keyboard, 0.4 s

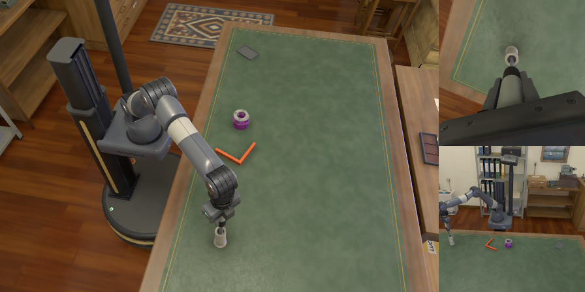R 11 987 444, 1 100 -1, 80 0 61, 32. Base. Camera 1205, 0 80 59, 100 0 0

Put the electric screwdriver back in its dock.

> f49 x32
